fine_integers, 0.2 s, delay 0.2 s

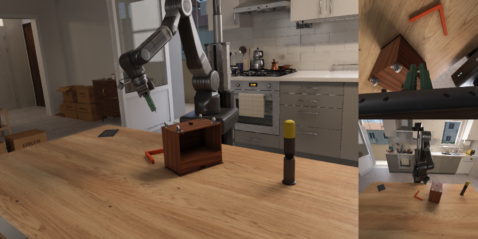R 507 -73 257, -21 26 -94, -88 -47 7, 6. Base. Camera 1608 633 503, -86 -45 -23, -45 89 -7
50730,-7282,25655,-25533,15449,4898,605,0,0,0

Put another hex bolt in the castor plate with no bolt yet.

52886,-3792,25608,-27817,11566,4291,16,-3,8,0
